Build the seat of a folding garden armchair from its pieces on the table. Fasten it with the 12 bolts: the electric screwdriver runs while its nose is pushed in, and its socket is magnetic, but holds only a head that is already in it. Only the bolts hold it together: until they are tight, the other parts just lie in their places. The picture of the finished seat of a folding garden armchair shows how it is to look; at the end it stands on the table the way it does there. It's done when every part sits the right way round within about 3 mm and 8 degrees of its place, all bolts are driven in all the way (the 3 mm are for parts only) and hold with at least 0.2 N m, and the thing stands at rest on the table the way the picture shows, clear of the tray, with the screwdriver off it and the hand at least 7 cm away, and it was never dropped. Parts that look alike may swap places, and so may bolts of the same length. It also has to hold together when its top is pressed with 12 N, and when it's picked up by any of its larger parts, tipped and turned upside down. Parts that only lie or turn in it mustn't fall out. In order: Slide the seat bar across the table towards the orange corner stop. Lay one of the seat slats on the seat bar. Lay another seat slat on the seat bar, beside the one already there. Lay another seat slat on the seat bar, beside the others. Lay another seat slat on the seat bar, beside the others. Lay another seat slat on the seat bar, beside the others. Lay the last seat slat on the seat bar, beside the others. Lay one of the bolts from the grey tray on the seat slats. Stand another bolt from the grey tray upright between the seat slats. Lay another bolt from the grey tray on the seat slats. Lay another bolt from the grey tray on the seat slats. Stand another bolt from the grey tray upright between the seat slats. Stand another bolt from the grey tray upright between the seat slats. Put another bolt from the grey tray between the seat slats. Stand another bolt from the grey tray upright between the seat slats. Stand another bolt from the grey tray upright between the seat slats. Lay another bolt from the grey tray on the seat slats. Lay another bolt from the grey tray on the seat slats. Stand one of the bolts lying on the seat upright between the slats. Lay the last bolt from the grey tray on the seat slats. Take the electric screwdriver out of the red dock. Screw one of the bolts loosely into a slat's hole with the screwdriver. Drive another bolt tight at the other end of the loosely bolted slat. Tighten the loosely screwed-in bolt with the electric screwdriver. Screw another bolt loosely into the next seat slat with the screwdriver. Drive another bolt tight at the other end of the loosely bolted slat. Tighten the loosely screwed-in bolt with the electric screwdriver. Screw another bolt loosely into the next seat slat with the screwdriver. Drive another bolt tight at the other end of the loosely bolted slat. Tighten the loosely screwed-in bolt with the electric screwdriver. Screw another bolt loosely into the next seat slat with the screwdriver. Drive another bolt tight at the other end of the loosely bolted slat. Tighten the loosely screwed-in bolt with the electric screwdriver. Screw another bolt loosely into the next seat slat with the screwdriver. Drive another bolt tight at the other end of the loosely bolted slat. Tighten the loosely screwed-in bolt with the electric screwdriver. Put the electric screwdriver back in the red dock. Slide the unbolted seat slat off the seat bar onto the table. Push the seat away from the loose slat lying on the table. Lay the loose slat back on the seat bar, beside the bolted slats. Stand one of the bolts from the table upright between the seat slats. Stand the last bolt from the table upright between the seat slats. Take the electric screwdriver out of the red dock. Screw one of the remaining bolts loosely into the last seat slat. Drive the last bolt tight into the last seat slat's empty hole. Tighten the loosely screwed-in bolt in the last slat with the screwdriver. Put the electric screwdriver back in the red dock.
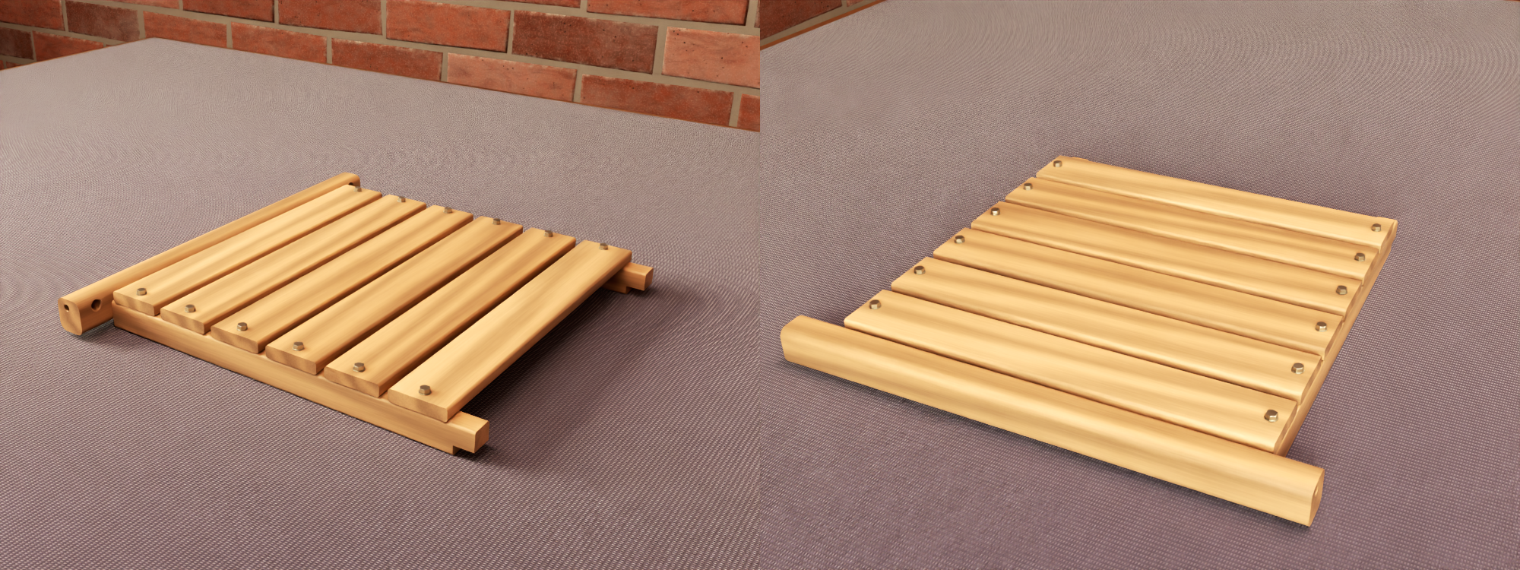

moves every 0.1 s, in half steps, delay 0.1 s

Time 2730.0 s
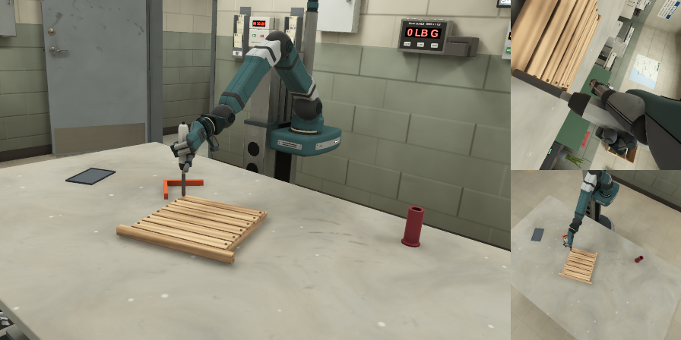C517 R446586556411539477523496403000t566596579i521532570m505534558e526509653

hold
hold
hold
hold
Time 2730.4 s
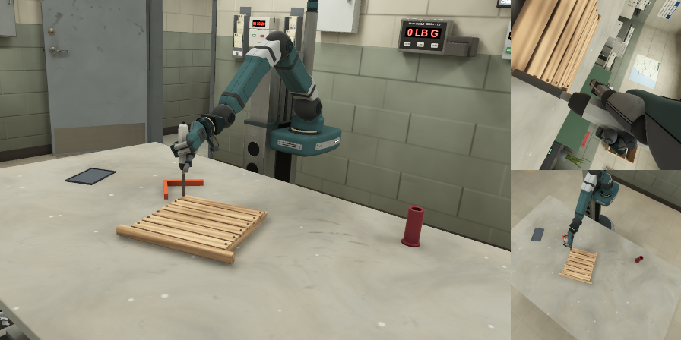C517 R446586556411539477523496403000t566596579i521532570m505534558e526509653

hold
hold
hold
hold
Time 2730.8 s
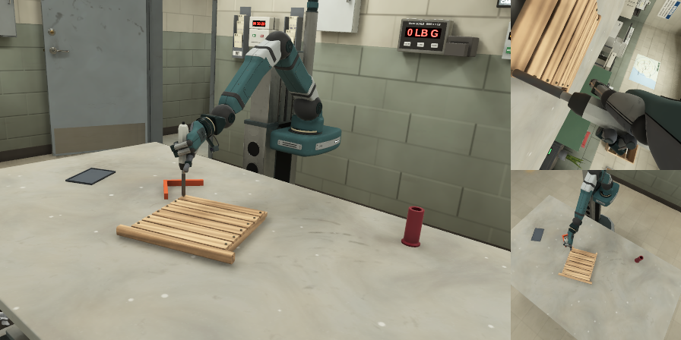C517 R446586556411539477523496403000t566596579i521532570m505534558e526509653

hold
hold
hold
hold
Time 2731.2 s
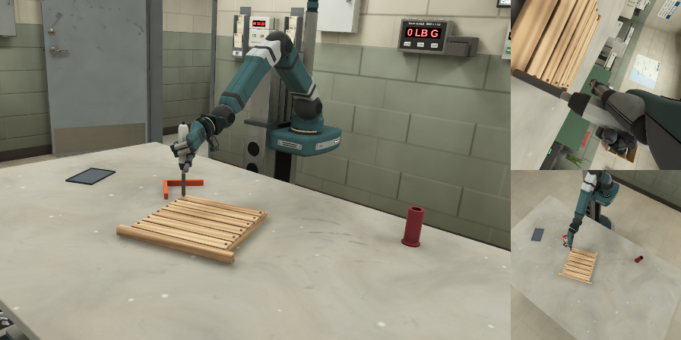C517 R446586556411539477523496403000t566596579i521532570m505534558e526509653

hold
hold
hold
hold
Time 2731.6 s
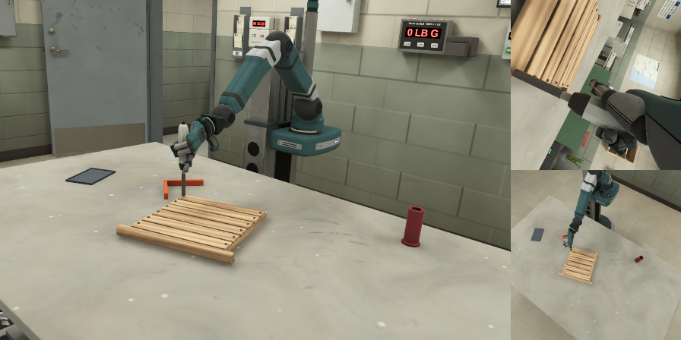C517 R446586556411539477523496403000t566596579i521532570m505534558e526509653

hold
hold
hold
hold
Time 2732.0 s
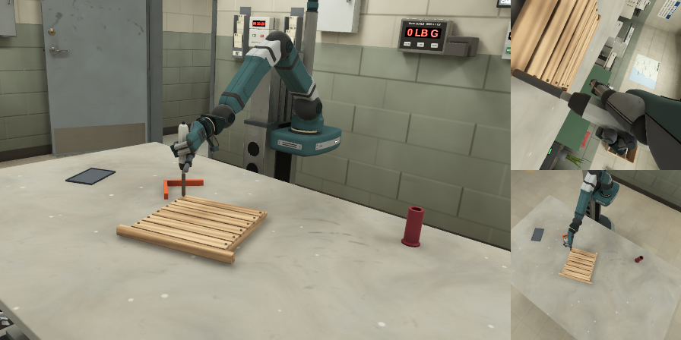C517 R446586556411539477523496403000t566596579i521532570m505534558e526509653

hold
hold
hold
hold
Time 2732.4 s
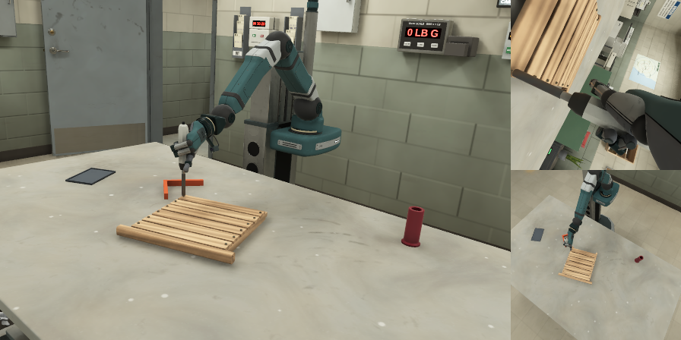C517 R446586556411539477523496403000t566596579i521532570m505534558e526509653

hold
hold
hold
hold
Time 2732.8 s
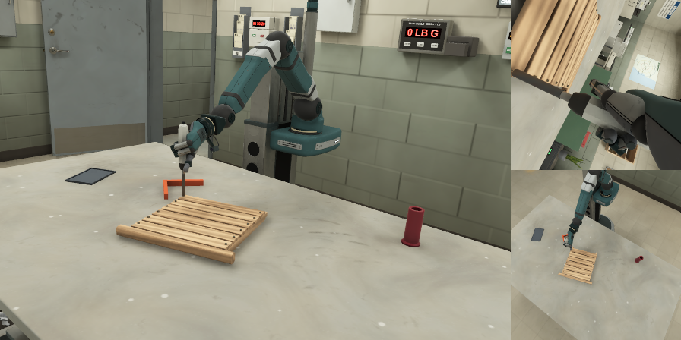C517 R446586556411539477523496403000t566596579i521532570m505534558e526509653

hold
hold
hold
hold
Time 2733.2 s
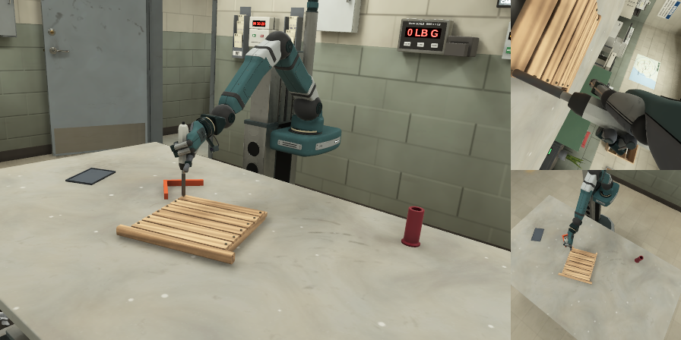C517 R446586556411539477523496403000t566596579i521532570m505534558e526509653

hold
hold
hold
hold
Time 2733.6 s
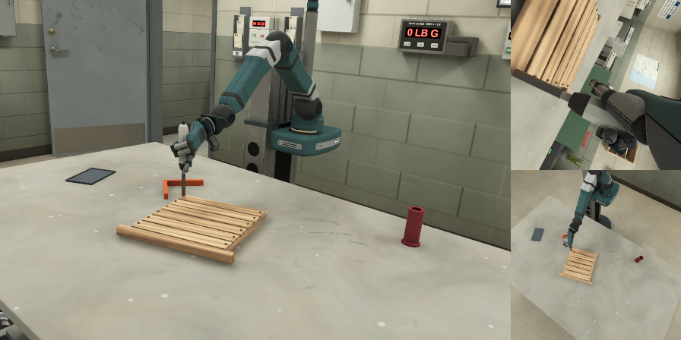C517 R446586556411539477523496403000t566596579i521532570m505534558e526509653

hold
hold
hold
hold
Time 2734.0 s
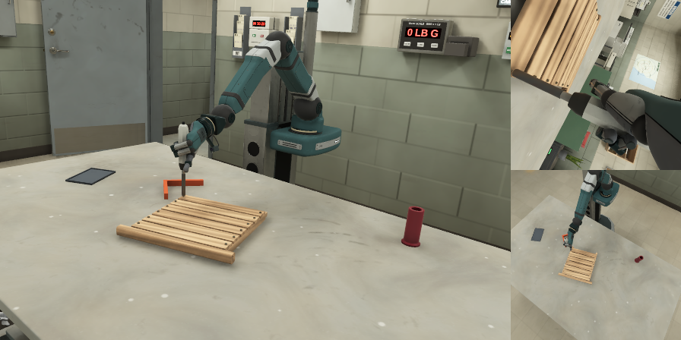C517 R446586556411539477523496403000t566596579i521532570m505534558e526509653

hold
hold
hold
hold
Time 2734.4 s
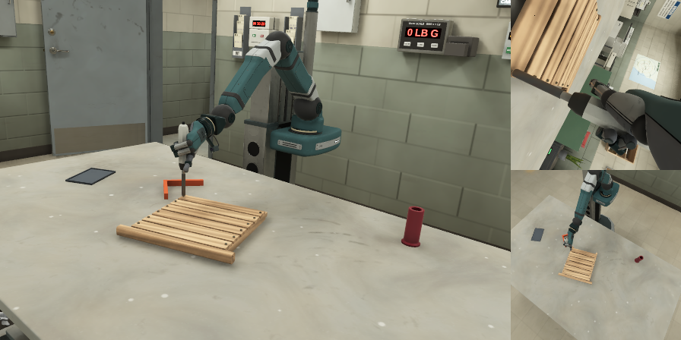C517 R446586556411539477523496403000t566596579i521532570m505534558e526509653

hold
hold
hold
hold
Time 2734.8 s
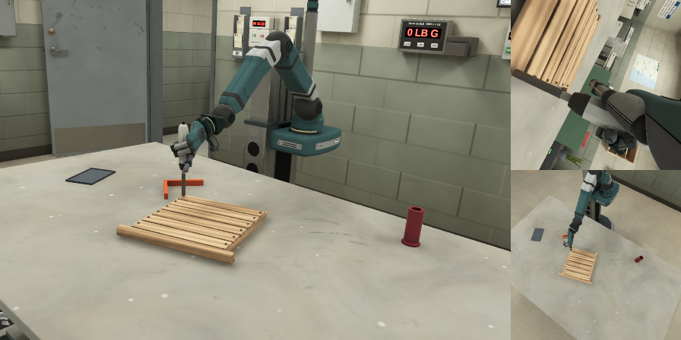C517 R446586556411539477523496403000t566596579i521532570m505534558e526509653

hold
hold
hold
hold
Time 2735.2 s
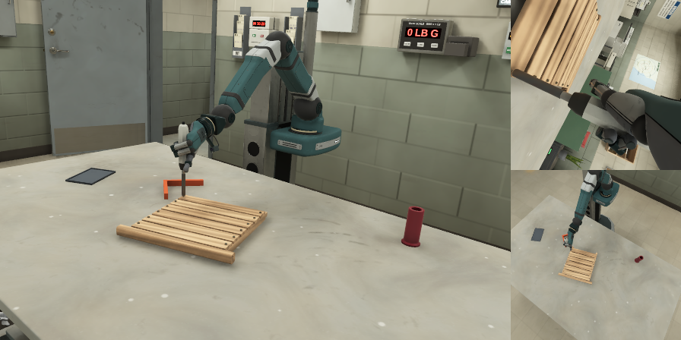C517 R446586556411539477523496403000t566596579i521532570m505534558e526509653

hold
hold
hold
hold
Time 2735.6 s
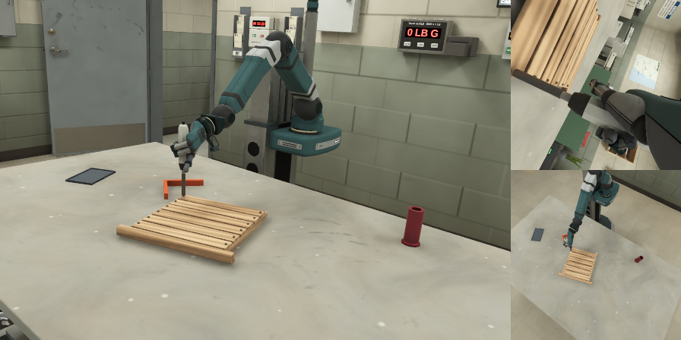C517 R446586556411539477523496403000t566596579i521532570m505534558e526509653

hold
hold
hold
hold
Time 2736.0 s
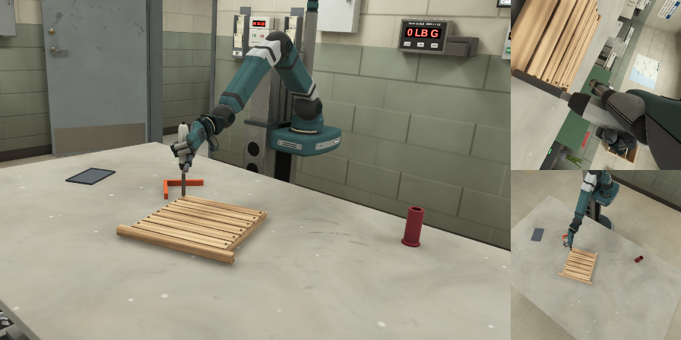C517 R446586556411539477523496403000t566596579i521532570m505534558e526509653

hold
hold
R502502500
R502508500
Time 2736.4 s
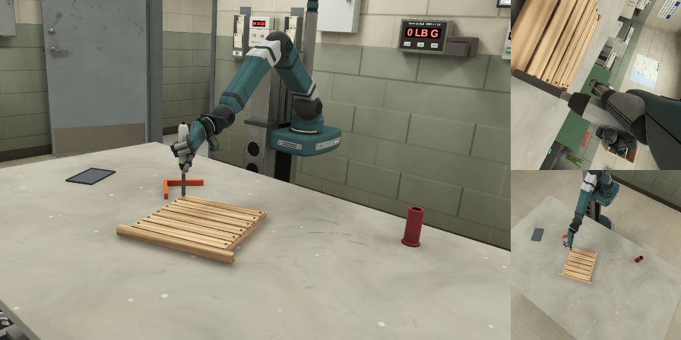C517 R446586556411539477523496403000t566596579i521532570m505534558e526509652

R502512500
R500516500
R500516500
hold
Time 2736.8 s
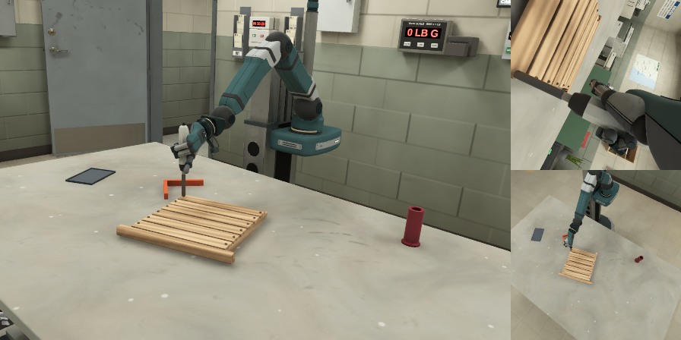C517 R447587556411539477523495403000t566596579i521532570m505533558e526510652

R500508502
hold
R500510502
R500512502
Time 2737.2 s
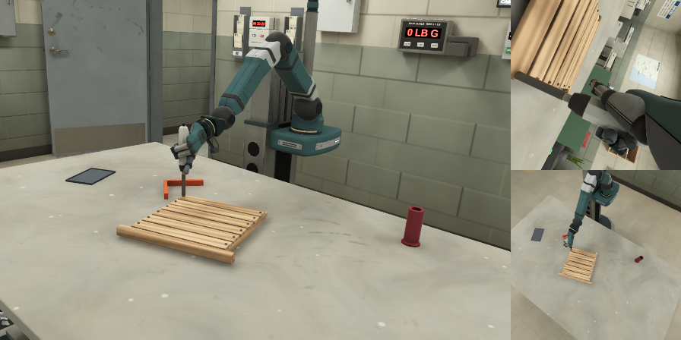C517 R447587556411540477523495403000t566596579i521532570m505533558e526510652

hold
hold
hold
hold
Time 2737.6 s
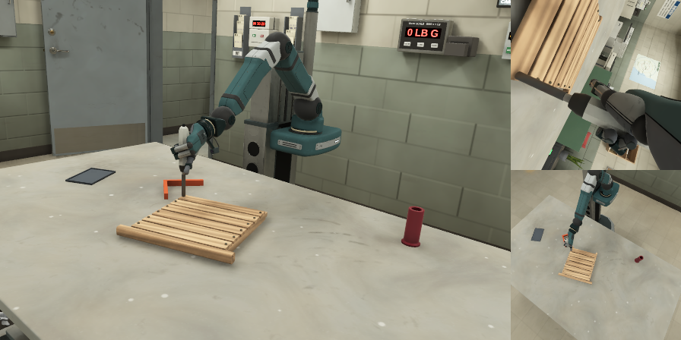C517 R447588556411539477523495403000t566596579i521532570m505533558e526510652

R498512502
hold
hold
R500512500
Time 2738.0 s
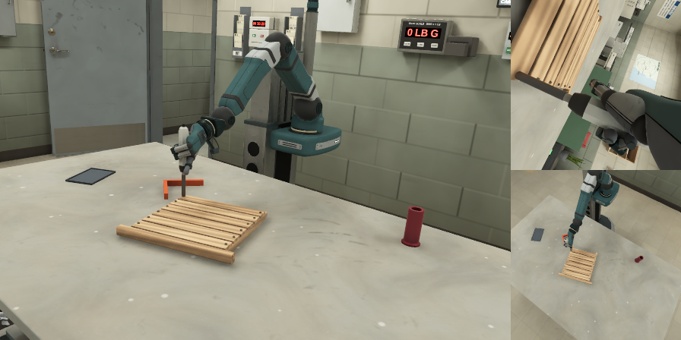C517 R447588556411540477523495403000t566596579i521532570m505533558e526510652

hold
hold
hold
hold
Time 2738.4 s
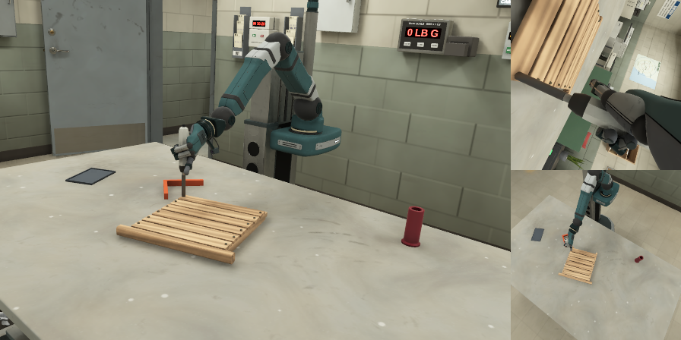C517 R447588556411540477523495403000t566596579i521532570m505533558e526510652

R498512502
hold
hold
R500512502
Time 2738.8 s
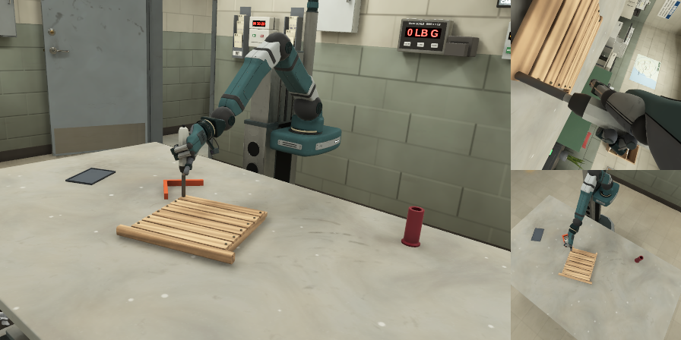C517 R447588556411540477523495403000t566596579i521532570m505533558e526510652

hold
hold
hold
R496514504
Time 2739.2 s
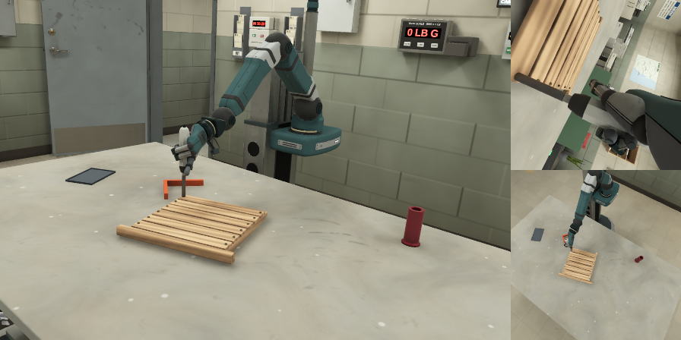C517 R447588556411539476524496403000t566595579i521532570m505533558e526510652

hold
R498512504
hold
R498512502
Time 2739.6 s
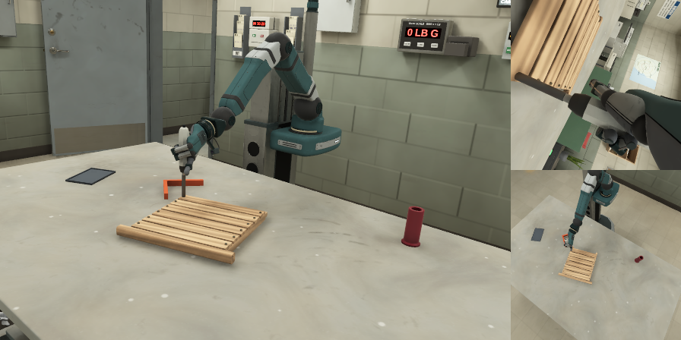C517 R447588556411540477523495403000t566595579i521532570m505533558e526510652

hold
hold
hold
hold
hold
hold
R498510502
hold
R498512502
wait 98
R504504494506496506500
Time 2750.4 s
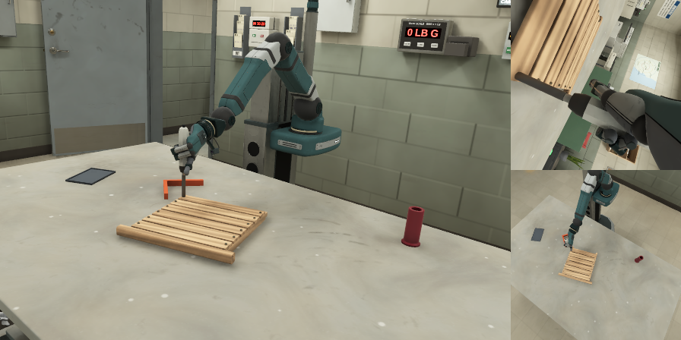C517 R447588556411540477523495403000t566595579i521532570m505533558e526510652

R510496484512492510500
R516496476520488516500
R520502470526484518500
R524506466528482518500
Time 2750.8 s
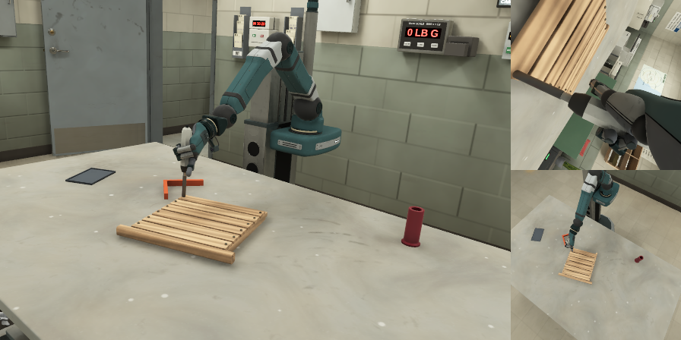C517 R450587551410535474531510405000t566596579i521532570m505533558e527511650

R524512464530480518500
R524514464530480518500
R522516464530480516500
R522518466532480514500
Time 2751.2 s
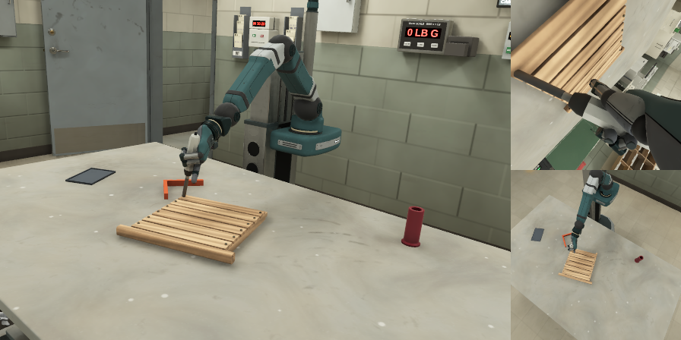C517 R454588544410530469541533415000t566596579i521532570m505533558e529513647

R524522468532478512500
R522512474526482510500
R516498484518486506500
R508486500500498500500
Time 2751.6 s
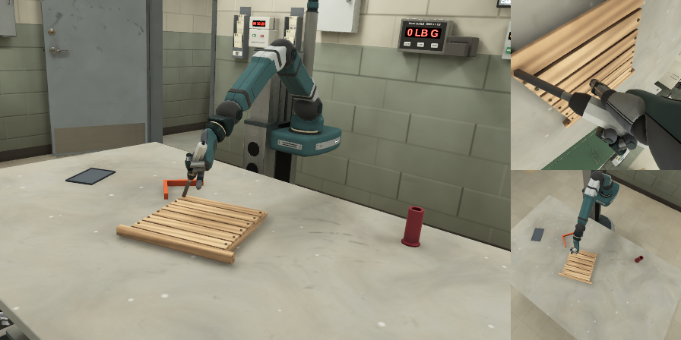C517 R458590539412531464547550428000t566596579i521532570m505533558e529516644

R498474514484508494500
R494466524474514490500
R492460522472516490500
R506444510480510492500
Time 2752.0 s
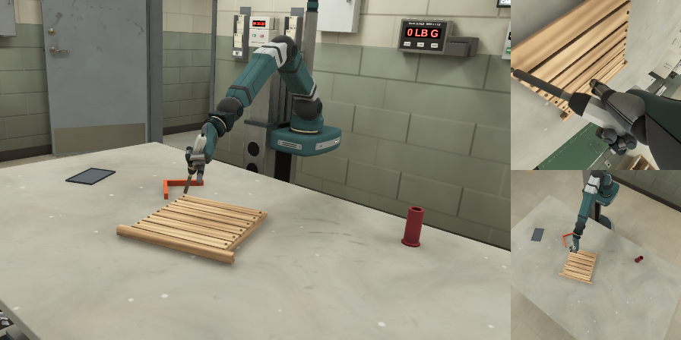C517 R457585542411530467543539419000t566596579i521532570m505533558e530512647

R524428494488502494500
R552434476492496494500
R576458464490492492500
R590476458490490492500
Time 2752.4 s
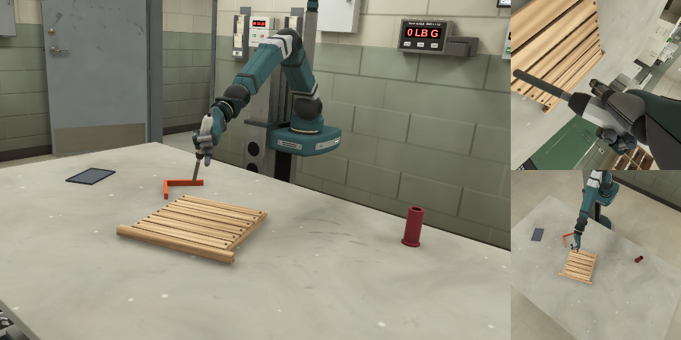C517 R464573540412531464544528415000t566596579i521532570m505533558e534506651

R596478458490490492500
R596478458490490490500
R596480456490490490500
R596482458490490490500
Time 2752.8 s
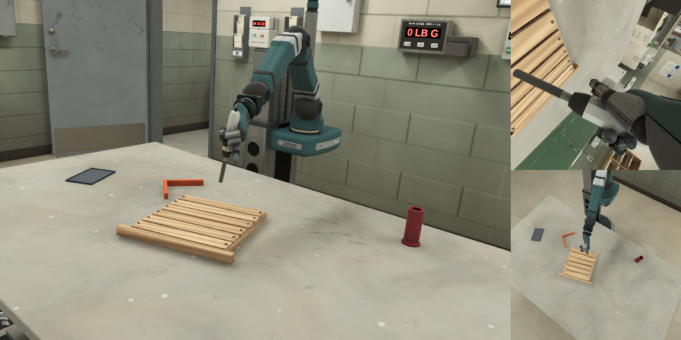C517 R486568530417534455553518417000t566596579i521532570m505533558e542504650

R598482460490490488500
R598480462490488488500
R598478462492488490500
R598478466492488490500
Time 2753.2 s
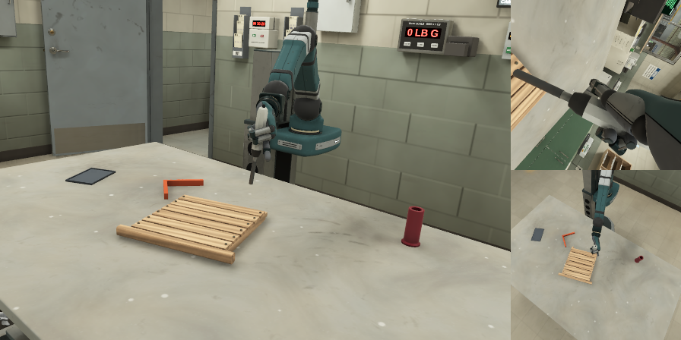C517 R503565522423536448559509420000t566596579i521532570m505533558e547503649

R600480470494488490500
R600484474494488492500
R600486474494486494500
R602490478496486494500
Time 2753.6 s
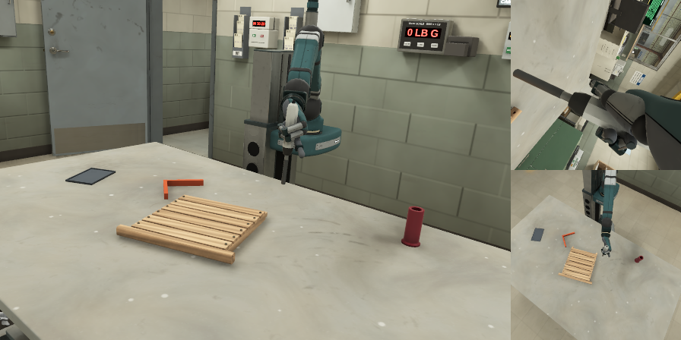C517 R522561516430537440566502425000t566596579i521532570m505533558e553503648

R606492482498486492500
R608494486498486494500
R608494488498484494500
R608494490498484496500
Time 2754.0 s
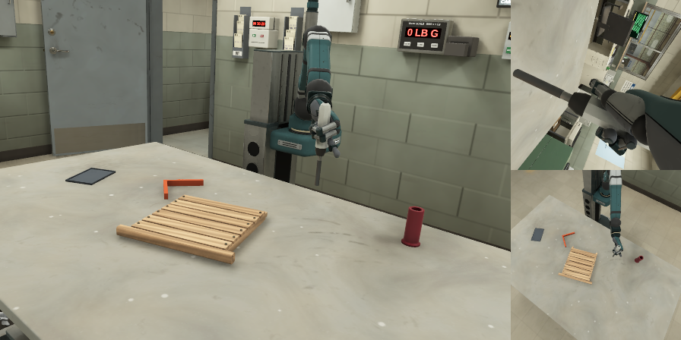C517 R546560512438539431574497432000t566596579i521532570m505533558e560503647

R606496492498484496500
R606498492500484498500
R608500492500484498500
R608502494500484498500
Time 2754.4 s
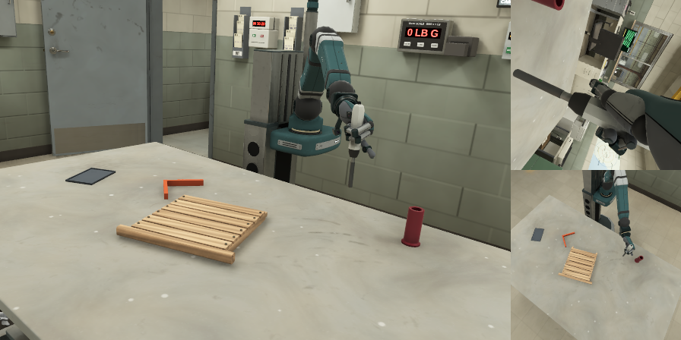C517 R565559510446539426580496440000t566596579i521532570m505533558e565503647

R606504498500484500500
R606500500502484500500
R608496500500484498500
R604498502500486498500
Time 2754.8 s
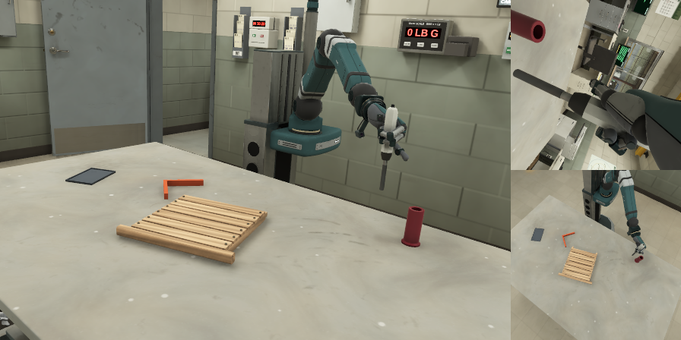C517 R587560509454539420586496449000t566596579i521532570m505533558e571505645

R594502502500486500500
R574502502502488500500
R554500502
R530500502500496498500
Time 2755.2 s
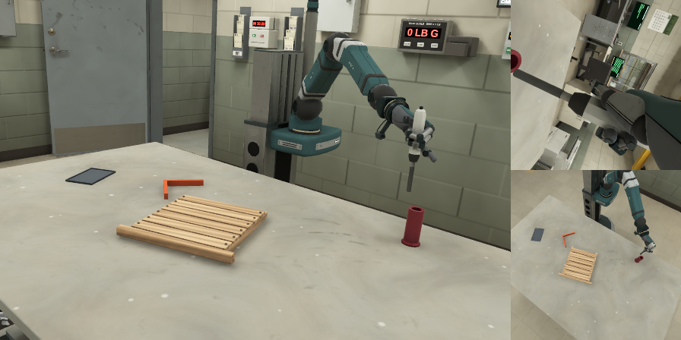C517 R604560508461539417590496456000t566596579i521532570m505533558e577507644

R514500502
hold
hold
hold
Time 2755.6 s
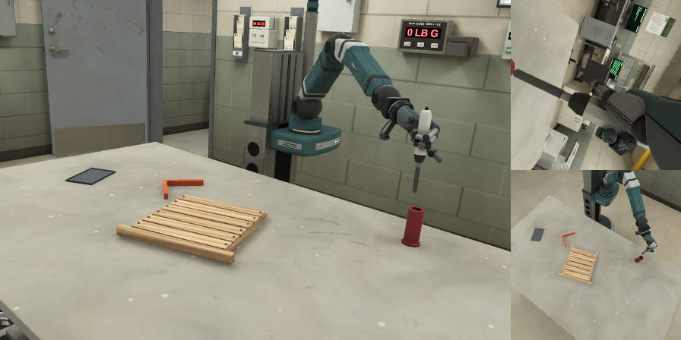C517 R606560509462539416590495457000t566596579i521532570m505533558e578508644

hold
R500498500502500500500
hold
hold
hold
R502498502
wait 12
R500500500
R504510488500500502500
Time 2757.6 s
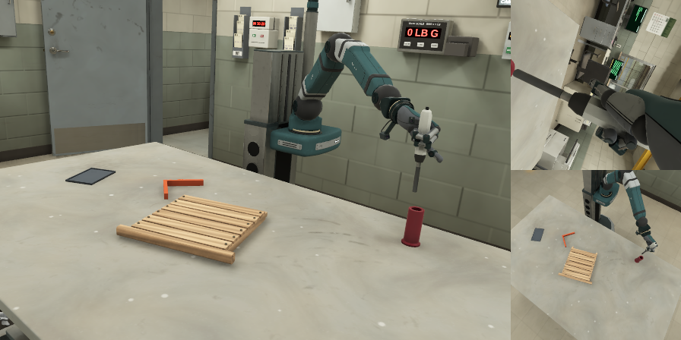C517 R607560509462539416590495457000t566596579i521532570m505533558e579508644

R510520476500498502500
R512532474502498502500
R508536482
R504532494
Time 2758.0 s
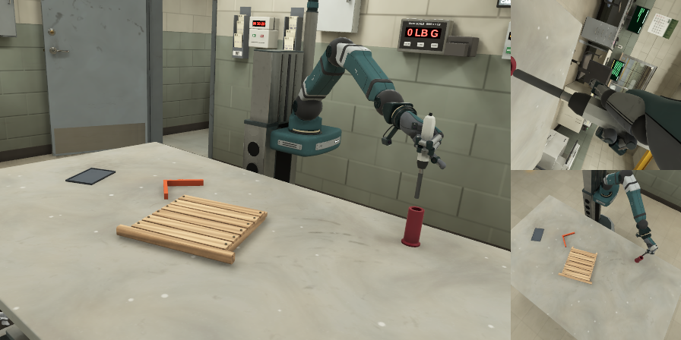C517 R608565504462539416591497458000t566596579i521532570m505533558e580513639

R502526500
R502518502
R502514504
R500510504
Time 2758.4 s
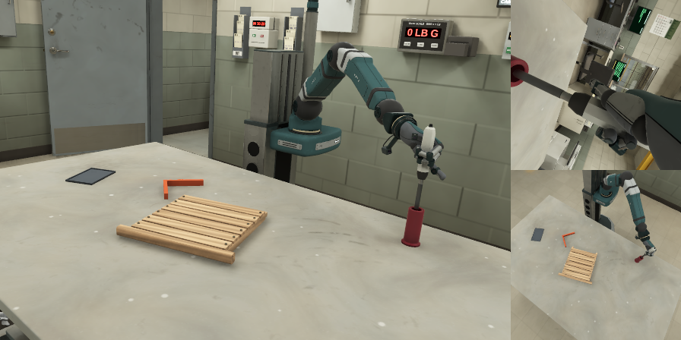C517 R608571503462539416591497458000t566596579i521532570m505533558e580515638

hold
R500498500500500500500
hold
hold
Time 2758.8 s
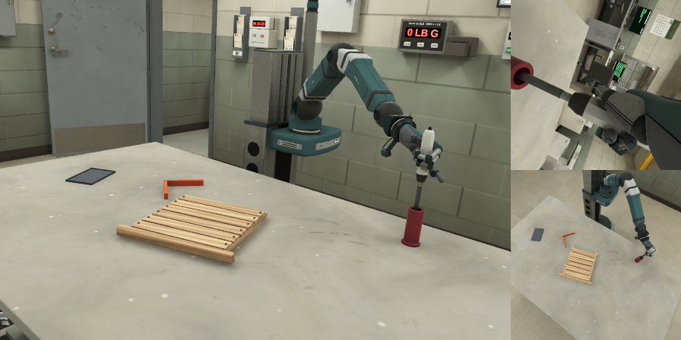C517 R608572504462538416591497458000t566596579i521532570m505533558e580515638

hold
R500506502
R500524502
R500542500
R500550500
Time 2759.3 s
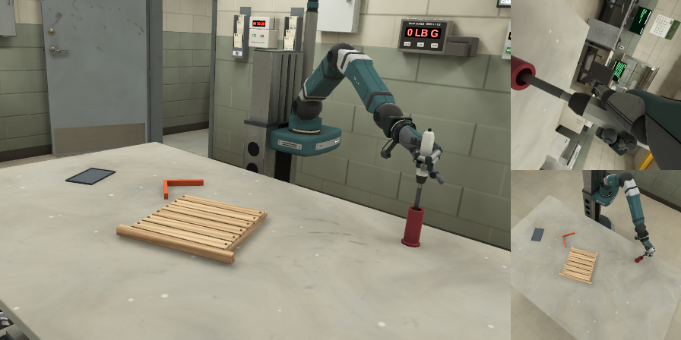C517 R608575504462538416591497458000t566596579i521532570m505533558e581517636

R500546500
R502540502
R502532500
R502528502
